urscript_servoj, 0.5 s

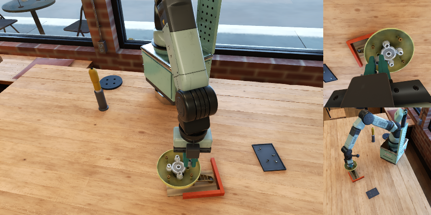R joints -51 49 15 95 -18 39 21, 254 425 142, 0 -1 -100, 81 -58 1, 11. Camera 496 680 667, -39 -63 -67, -83 55 -4
servoj([-0.8828, 0.8475, 0.2618, 1.6592, -0.3222, 0.6772, 0.3661])
rq_move(225)

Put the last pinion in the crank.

servoj([-0.8880, 0.8694, 0.2532, 1.6593, -0.3286, 0.6534, 0.3710])
rq_move(232)
